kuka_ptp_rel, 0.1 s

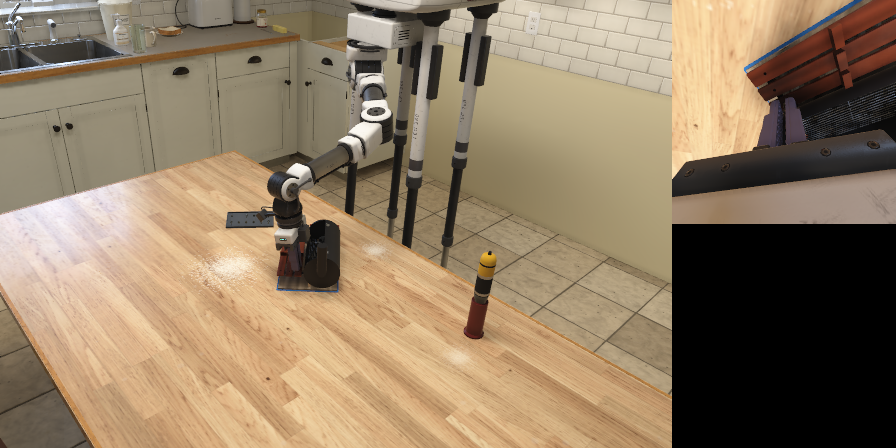R joints -56 83 98 56 98 83 57, 803 340 60, -8 12 -99, -85 -53 0, 6. Torso joints 681. Base. Camera 1571 1298 891, -60 -63 -50, -74 67 4

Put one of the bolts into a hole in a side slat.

PTP_REL {A1 0.23, A2 0.16, A3 0.38, A4 0.12, A5 0.39, A6 0.14, A7 -0.46}
GRIP(3.8)
